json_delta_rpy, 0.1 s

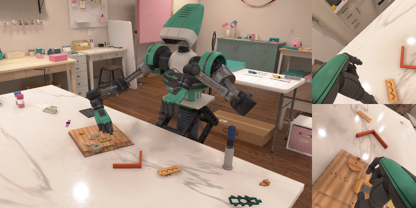R 536 -119 58, -16 -5 -99, 30 95 -10, 30, tips 16 16 107, 16 78 107, 6 43 74, -10 40 66, -21 39 59. L 532 304 265, 0 0 -100, -100 9 0, 70, tips 15 11 123, 15 -105 124, 6 -43 74, -10 -40 66, -21 -39 60. Base. Camera 1370 989 713, -70 -64 -34, -68 73 2

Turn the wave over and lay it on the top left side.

{"left": {"position": {"x": 0.1, "y": 0.2, "z": -14.9}, "rotation": {"roll": 0.0, "pitch": 0.0, "yaw": 5.4}, "grip": 0.50, "thumb": {"thumb_x": 0.0, "thumb_y": -9.9, "thumb_z": 2.3}, "index": {"index_x": 1.0, "index_y": 10.0, "index_z": 2.0}, "middle": {"middle_x": 0.0, "middle_y": 0.1, "middle_z": -2.7}, "ring": {"ring_x": 0.0, "ring_y": 0.0, "ring_z": -2.0}, "little": {"little_x": 0.2, "little_y": 0.4, "little_z": -2.3}}}
